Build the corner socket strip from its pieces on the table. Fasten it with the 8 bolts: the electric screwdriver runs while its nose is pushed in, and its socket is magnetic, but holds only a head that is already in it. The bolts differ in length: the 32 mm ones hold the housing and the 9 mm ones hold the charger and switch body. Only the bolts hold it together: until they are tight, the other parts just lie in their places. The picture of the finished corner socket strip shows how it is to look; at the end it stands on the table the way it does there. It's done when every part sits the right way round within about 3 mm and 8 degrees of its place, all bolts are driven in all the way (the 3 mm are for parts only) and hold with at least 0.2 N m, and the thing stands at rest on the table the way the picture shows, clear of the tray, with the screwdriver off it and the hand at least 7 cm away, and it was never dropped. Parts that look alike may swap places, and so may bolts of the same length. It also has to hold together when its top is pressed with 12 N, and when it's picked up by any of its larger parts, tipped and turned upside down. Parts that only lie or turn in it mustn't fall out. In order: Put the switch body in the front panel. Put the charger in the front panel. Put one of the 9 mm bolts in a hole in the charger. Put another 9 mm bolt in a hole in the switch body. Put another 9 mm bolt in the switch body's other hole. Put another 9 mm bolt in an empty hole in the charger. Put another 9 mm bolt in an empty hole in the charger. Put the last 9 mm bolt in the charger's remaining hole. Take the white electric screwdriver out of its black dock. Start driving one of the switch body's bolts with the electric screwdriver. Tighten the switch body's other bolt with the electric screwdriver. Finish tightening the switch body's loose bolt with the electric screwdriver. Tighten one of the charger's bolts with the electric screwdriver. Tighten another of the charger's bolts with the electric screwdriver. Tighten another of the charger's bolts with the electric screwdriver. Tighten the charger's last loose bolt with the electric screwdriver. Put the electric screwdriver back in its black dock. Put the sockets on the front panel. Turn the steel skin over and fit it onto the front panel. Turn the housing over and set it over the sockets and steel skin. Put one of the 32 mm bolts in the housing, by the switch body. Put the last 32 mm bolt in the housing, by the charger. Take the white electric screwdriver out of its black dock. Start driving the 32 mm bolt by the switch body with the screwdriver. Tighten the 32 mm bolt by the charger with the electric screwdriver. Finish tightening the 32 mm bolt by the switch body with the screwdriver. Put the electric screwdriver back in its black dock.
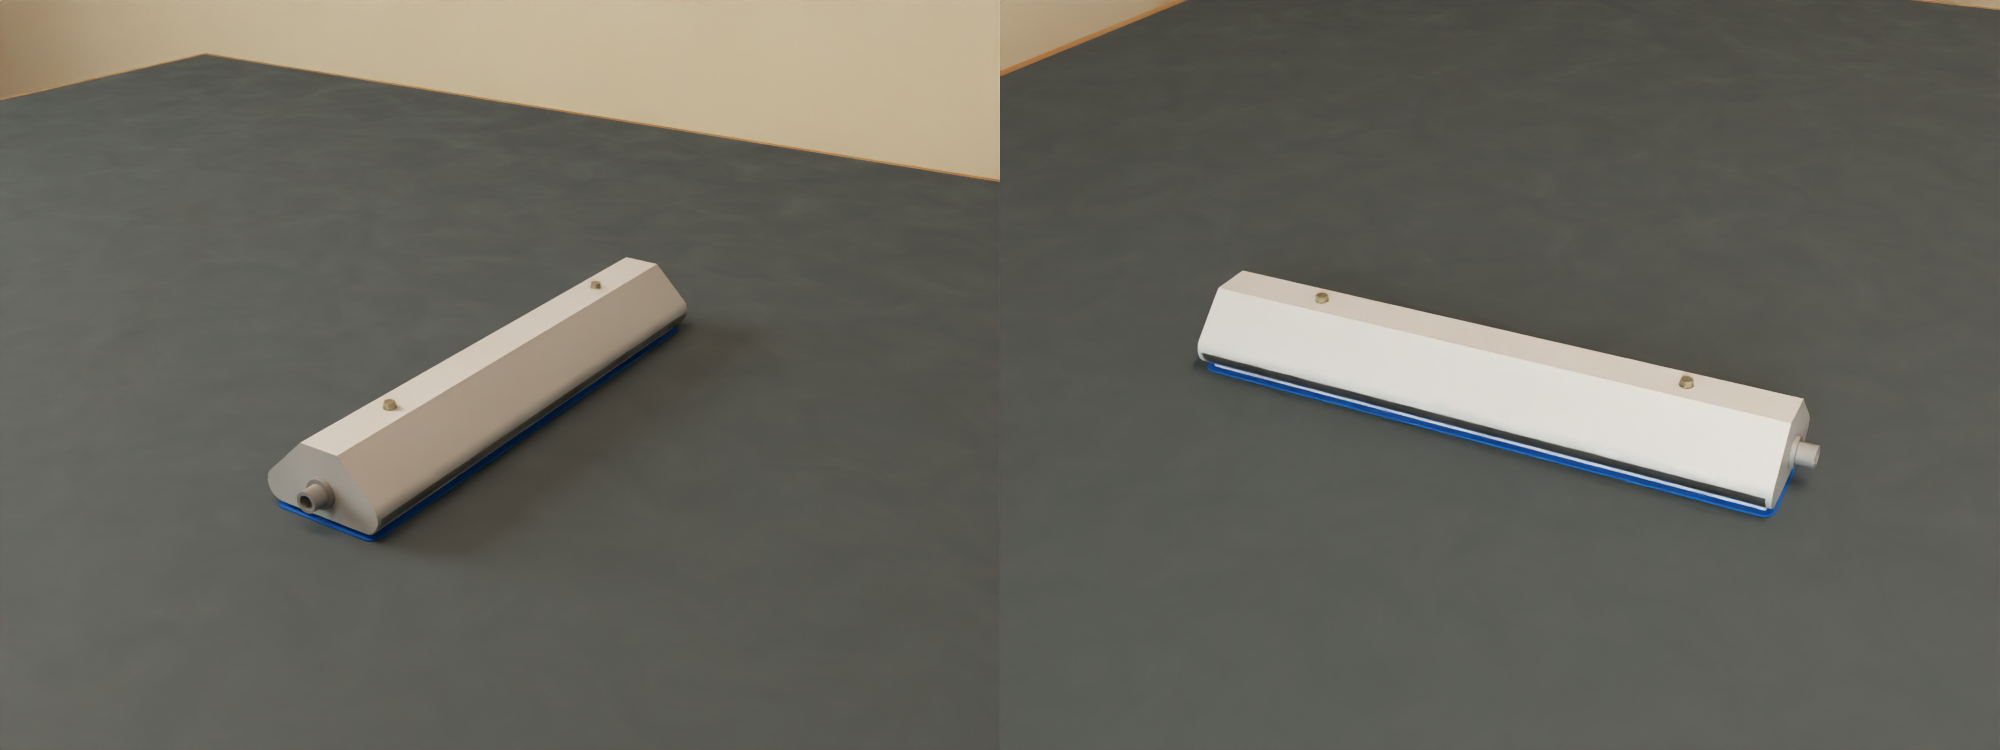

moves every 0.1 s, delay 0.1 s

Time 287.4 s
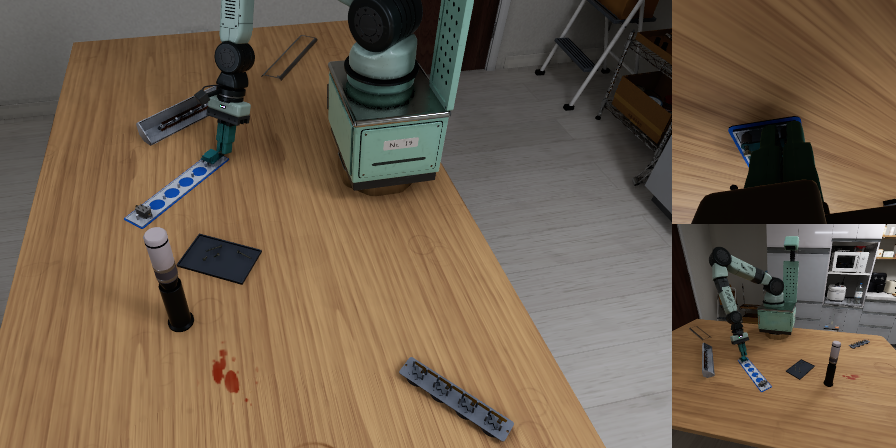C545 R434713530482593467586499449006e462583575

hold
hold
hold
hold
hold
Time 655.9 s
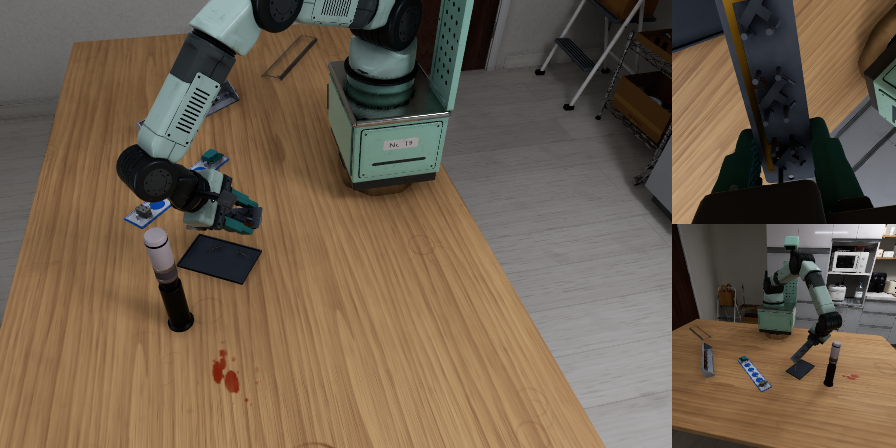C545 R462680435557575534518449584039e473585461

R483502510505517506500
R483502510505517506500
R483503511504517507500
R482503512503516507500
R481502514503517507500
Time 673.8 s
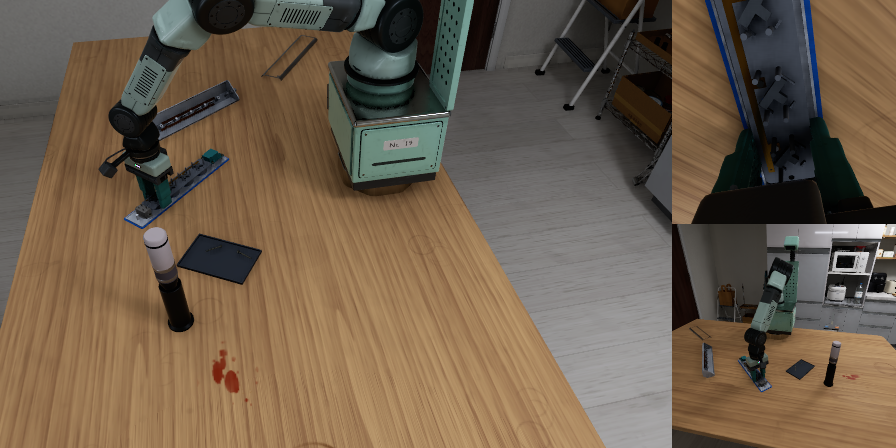C545 R402715486500600500585500447038e453594480

hold
hold
hold
hold
R500501500
R500502500
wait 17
R500500499
hold
hold
hold
hold
hold
hold
hold
hold
hold
hold
hold
hold
hold
hold
hold
R500500499500500500514
R500500499500500500509
hold
hold
hold
hold
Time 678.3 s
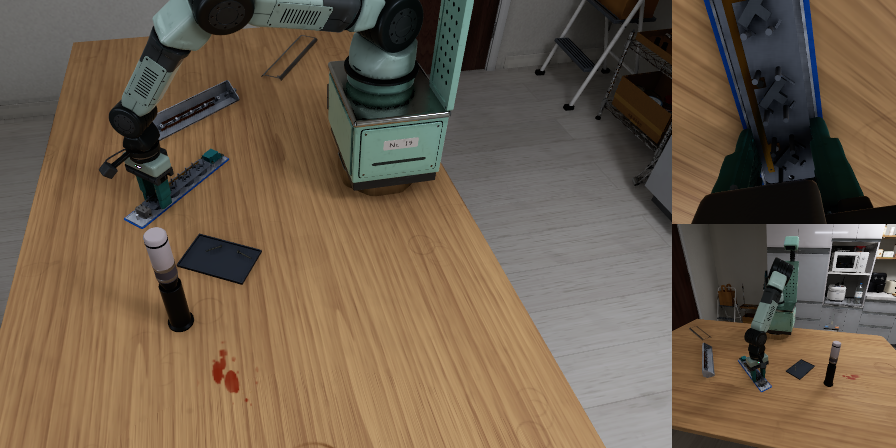C545 R402716486500600500585500447042e453594480

hold
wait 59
R500497500
R499489500
R499480503500501500468
R499471510500502500500
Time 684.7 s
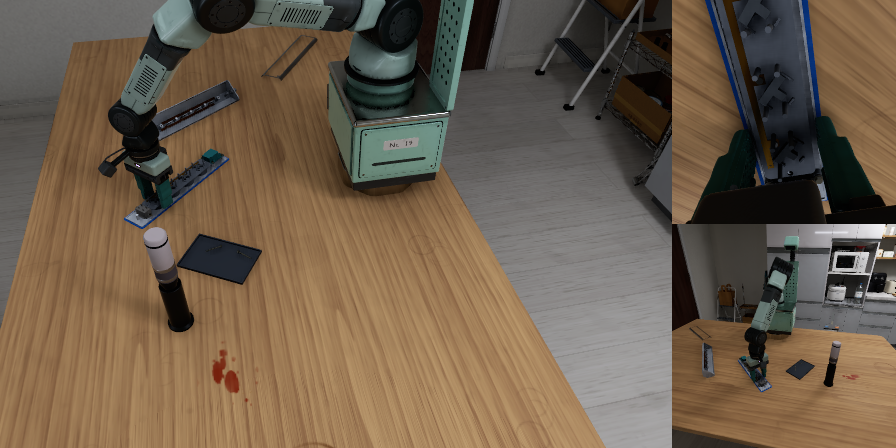C545 R401714486500600500585500447047e454592480

R498470521500504500500
R496477537500508500500
R495486547500511500500
R493488550500513500500
R494487548500513500500
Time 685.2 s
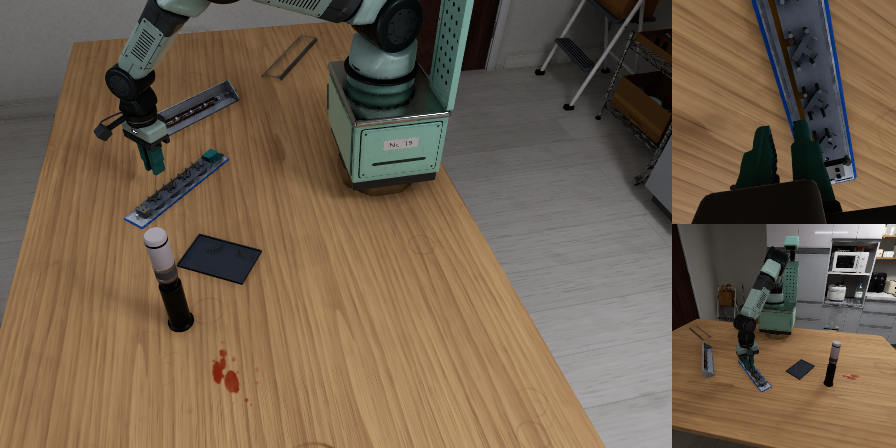C545 R400701501500600500578500438015e454583487

R496487550500513500500
R499490548500512500500
R501491549500512500500
R503492551500513500500
R505493550500512500500
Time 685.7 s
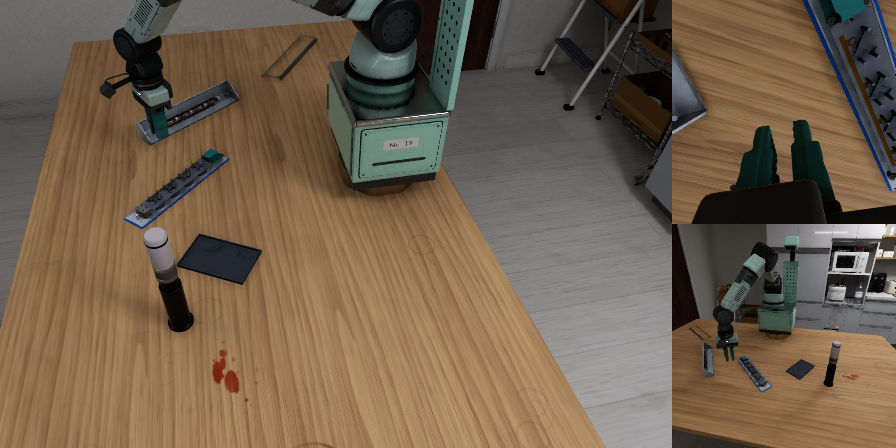C545 R399695527500600500561500421015e450579501

R506494552501513499500
R508495552500513499500
R511496552500513500500
R515497552500513500500
R517498550500513500500
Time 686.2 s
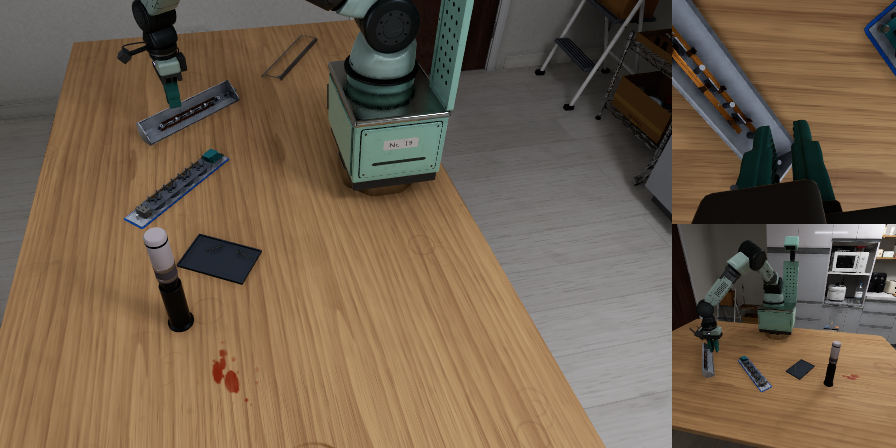C545 R403692555500600500541500409015e448578515

R519499549500513500500
R521500548501513500500
R524501546501512500500
R527501545500513500500
R528502544500513500500
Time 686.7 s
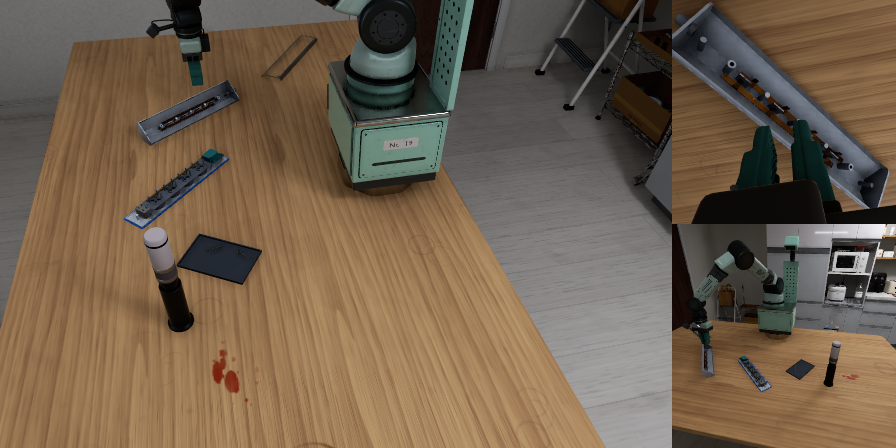C545 R414691581500600500518500402015e448578531

R528503544500513500500
R528503543500513500500
R529505541500513500500
R531509539500513500500
R535511539500513500500
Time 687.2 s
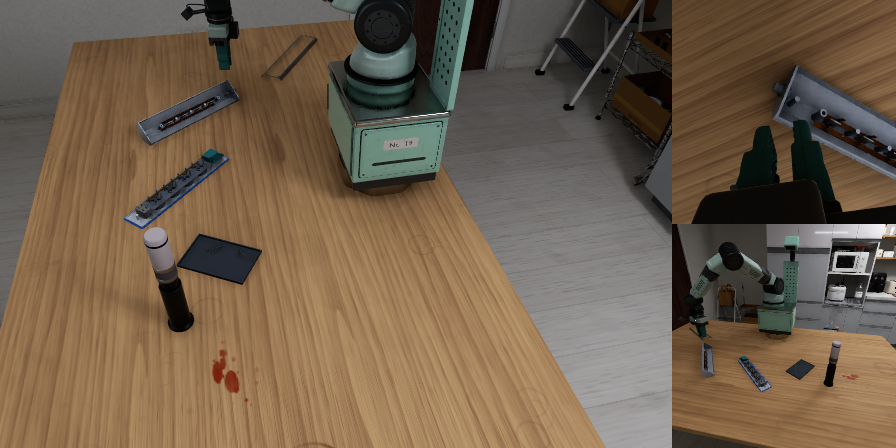C545 R429693603500600500494499400015e450579547

R536511537501512500500
R536511536501512500500
R535510535500512500500
R531512531500511500500
R522518520500508500500
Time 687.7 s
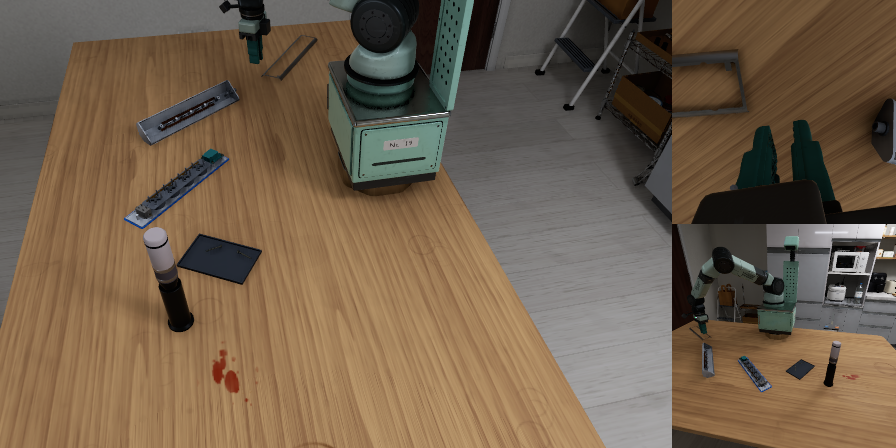C545 R449699623500600500471500404015e454584564

R514523511500504500500
R506521505
R502515502
R500507501
R500502500
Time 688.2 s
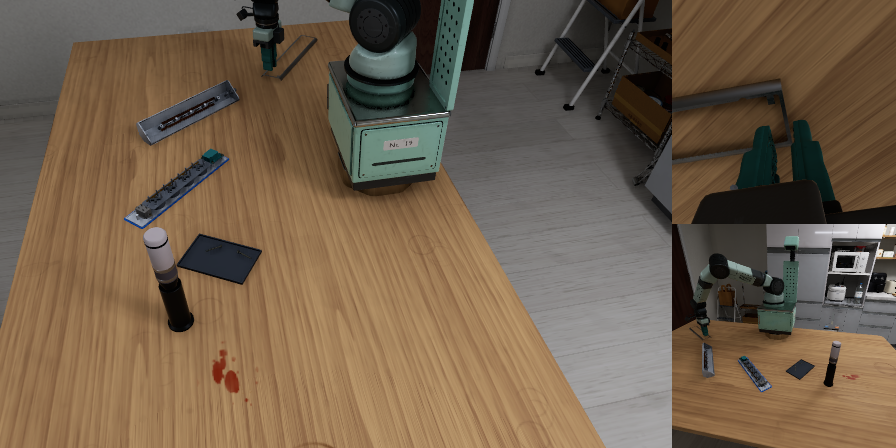C545 R456709629500600500464500407015e456592573

hold
hold
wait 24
R500503500
R500507500
R500511500
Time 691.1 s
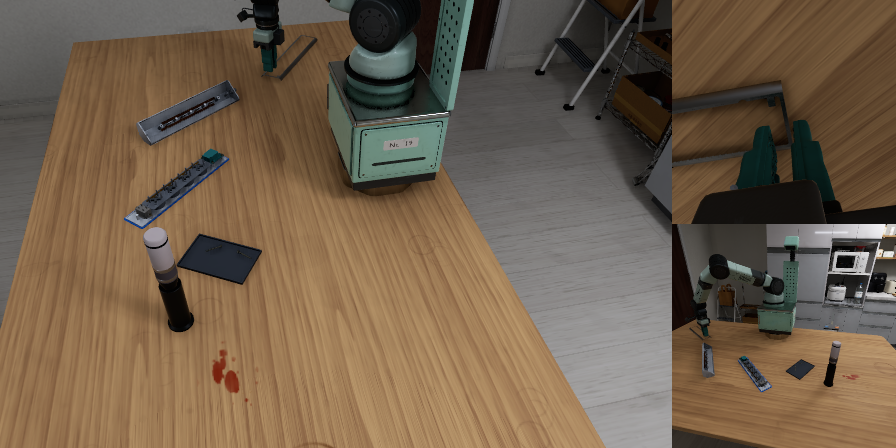C545 R456710629500600500464500407015e456592573

R500512500
R500511499
R500510499
R499507500
hold
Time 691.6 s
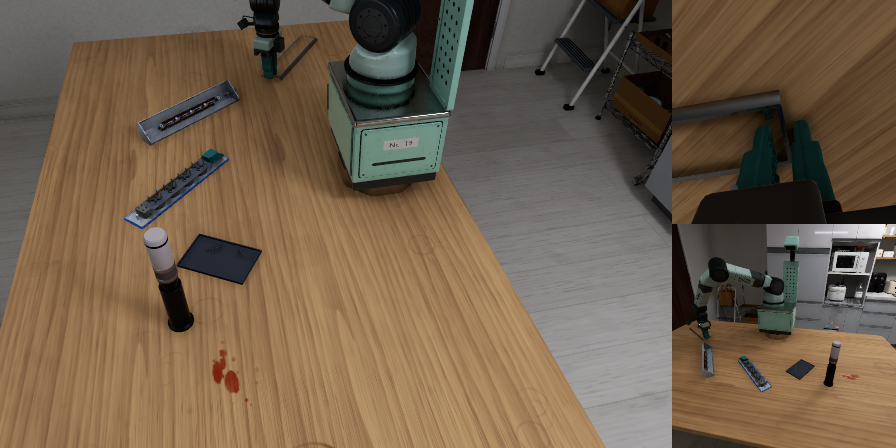C545 R456715629500600500464500407015e455596574

hold
R500500500500500500484
hold
hold
hold
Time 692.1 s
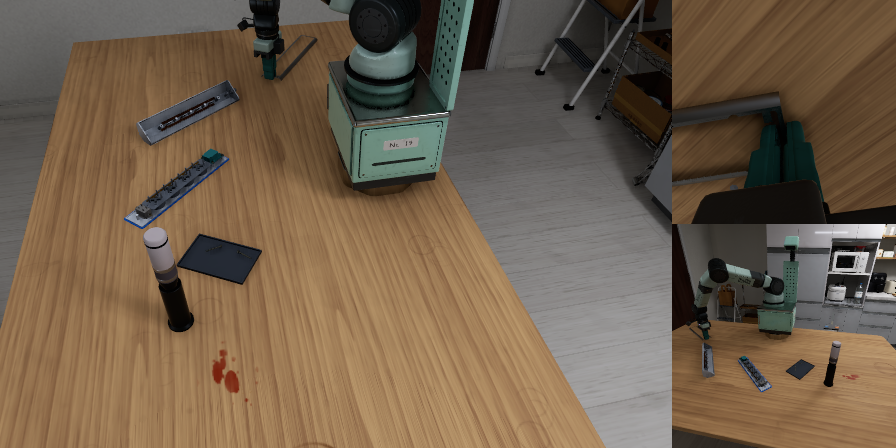C545 R455716629500600500464500407004e455597575

hold
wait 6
R500498500
R500490501
R500480501
R502466502e500480488
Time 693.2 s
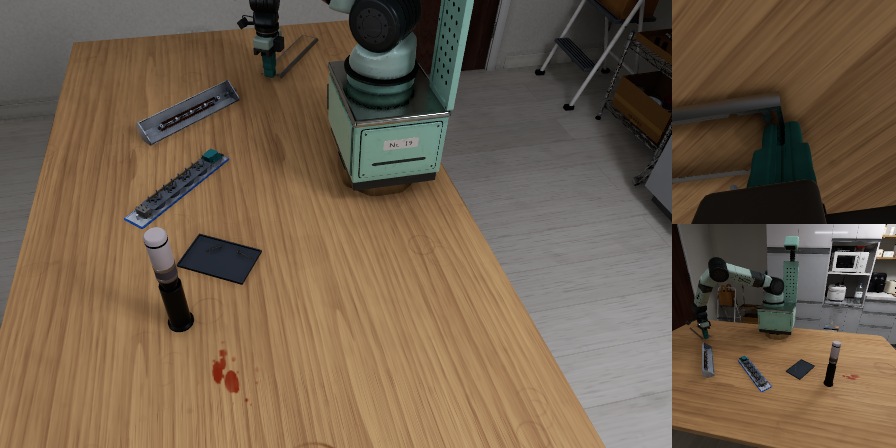C545 R455713629500600500464500407003e455596574

R503456503
R502450503
R502447505500500499500
R502448508
R503448511
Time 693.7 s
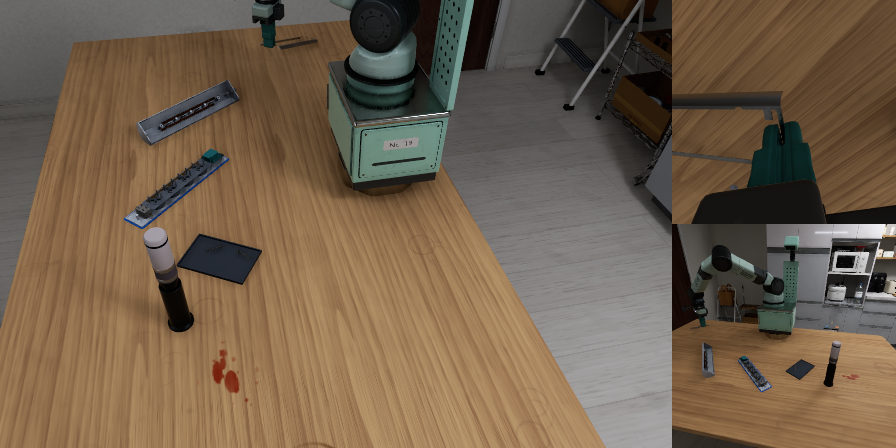C545 R457689631500600500464500407003e457582567

R504449511
R504447512
R504449514
R505449517
R505452517
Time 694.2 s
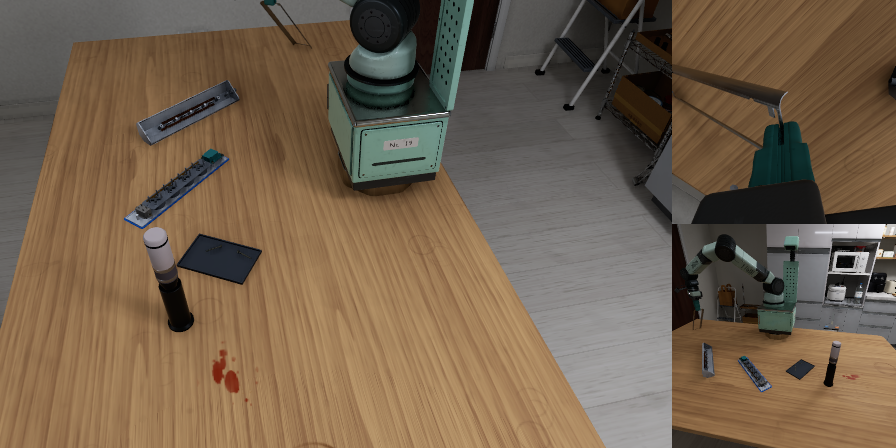C545 R459660638500600500464500407001e464569564

R506456515498500501500
R511466509492500503500
R515478503486500505500
R517491496483500506500
R516502492483500507500
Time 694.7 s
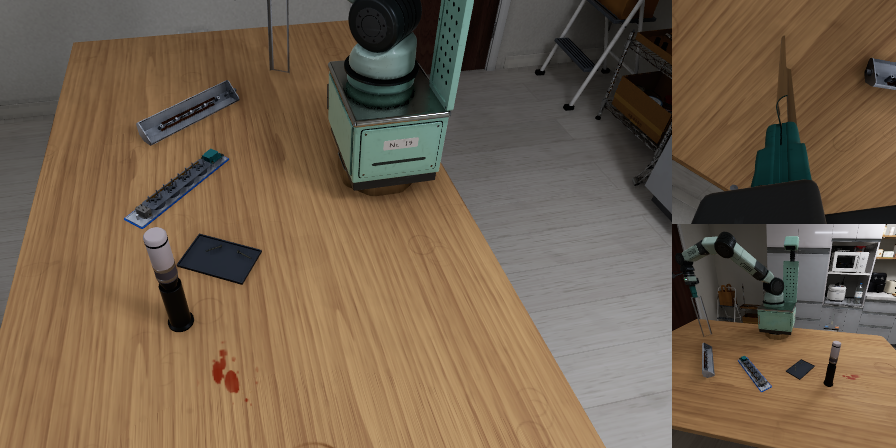C545 R464642643495599487464486408000e472565571

R516507492482500507500
R516510494482500507500
R516514498482500507500
R515518502484501506500
R512523509488501505500
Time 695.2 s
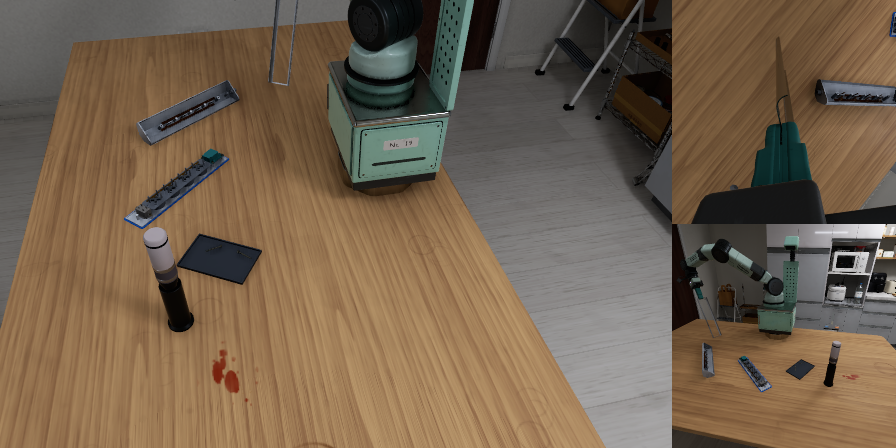C545 R473647640483588456468453418000e481572586

R509527514491500504500
R509530517493500503500
R509530519495500502500
R508531521
R507539522502500499500
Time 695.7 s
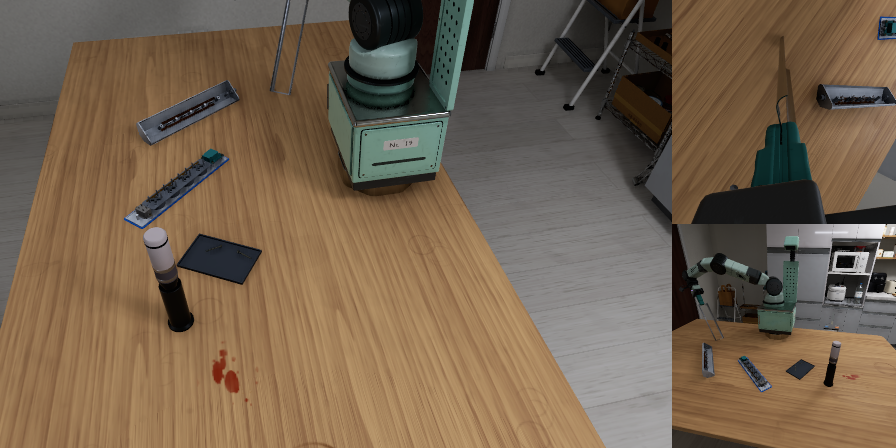C545 R479661649478581445470441425000e490589602

R506544521508500497500
R508540524513500495500
R508535522516500494500
R506534519519500493500
R505534518520500492500e475498487
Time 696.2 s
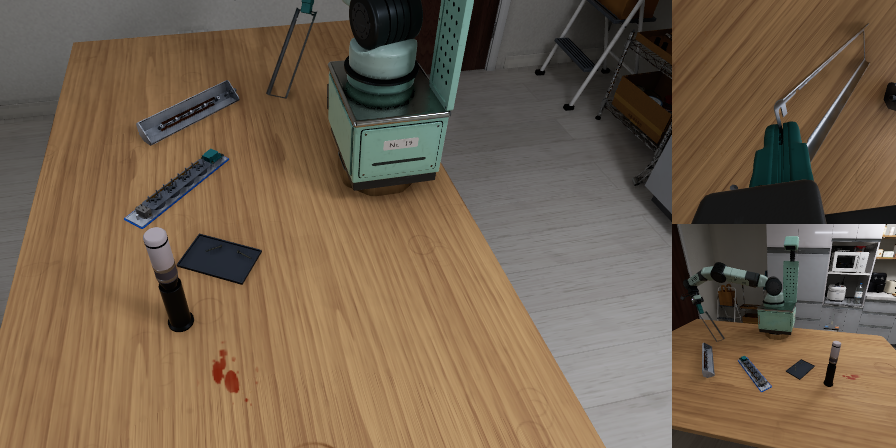C545 R483681661484590460467457416001e492603607

R504535517520500492500
R505538516519500493500
R505539514518500493500
R505537512515500494500
R504534509512500495500
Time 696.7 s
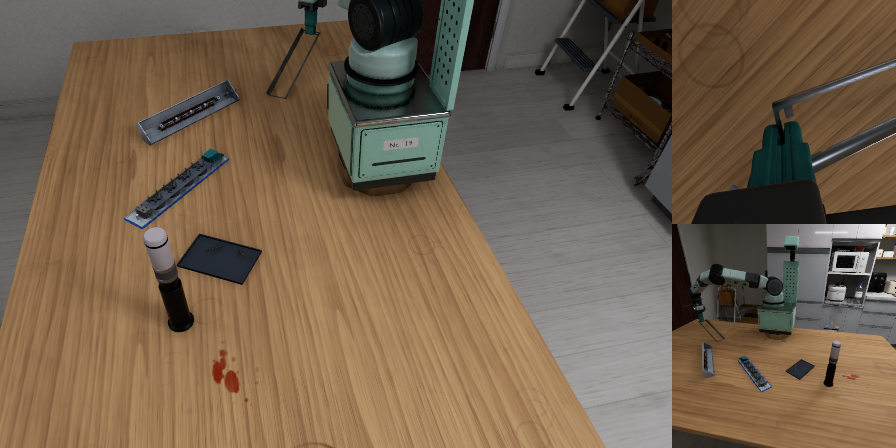C545 R486701669497600491463490407003e481605602

R503530506507500497500
R501526503503500499500
R501521503
R501515502501500500500
R501508501
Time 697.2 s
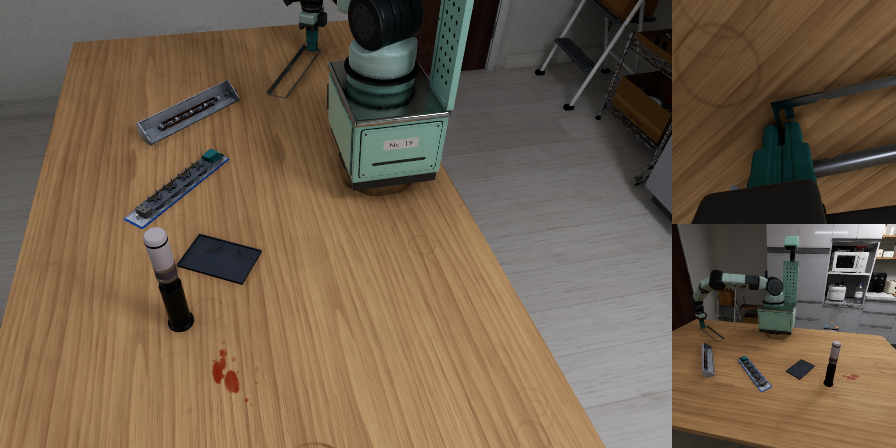C545 R487715671500600499463500407003e479614602

hold
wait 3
R500500500500500500515
R500500500500500500510
hold
hold
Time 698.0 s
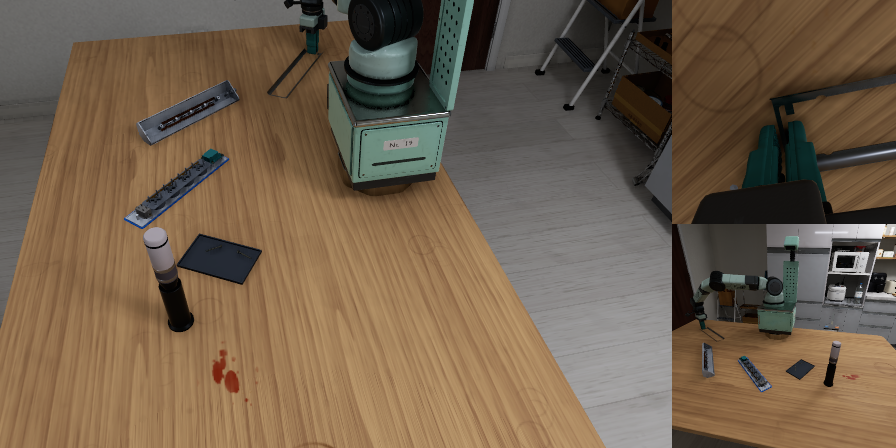C545 R487717671500600500463500407016e480615603

hold
hold
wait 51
R500498500
R500491501
R500483502500499500540
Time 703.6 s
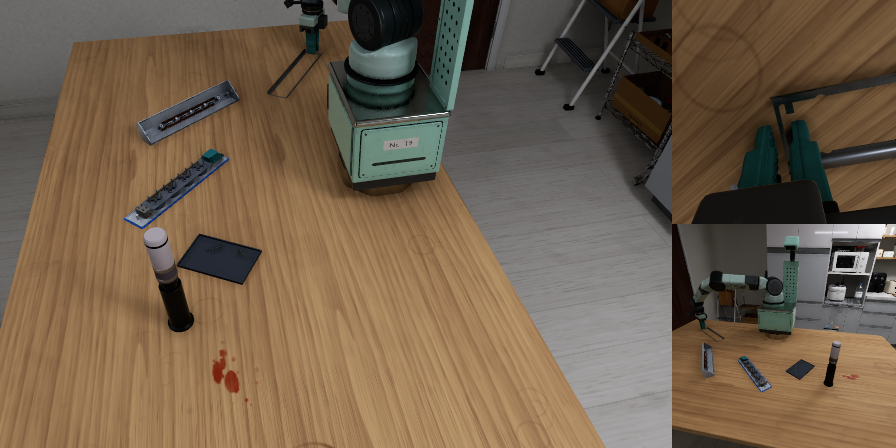C545 R487716671500600500463500407013e480615602

R500480501500494500540
R500483499500489500540
R500489497500485500540
R500496496500483500540
R499499497500481500539
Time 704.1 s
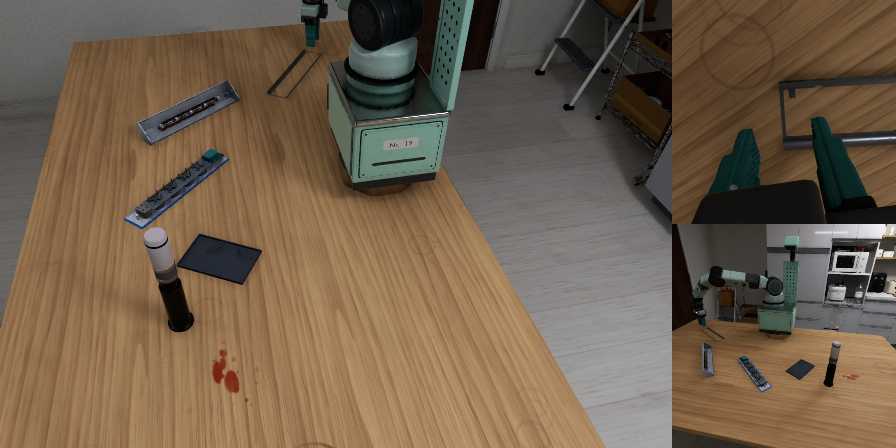C545 R487708671500600500480500402049e479608601

R499499497500481500500e498498498
R498499496500482500500
R498499496500482500500
R499499497500482500500
R500499497500482500500
